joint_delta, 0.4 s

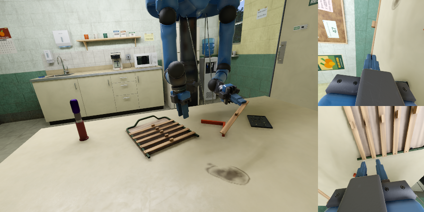R joints 12 11 97 7 -110 63, 490 -270 113, -2 13 -99, -95 -30 -2, 30. L joints -42 0 87 -76 -47 -12, 558 -2 158, 97 8 -21, -21 5 -98, 3. Torso joints 715. Base. Camera 1150 -503 412, -93 16 -33, 20 98 -8

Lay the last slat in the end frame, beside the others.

R463537468515490366506 L485475516433531464497 B500500500
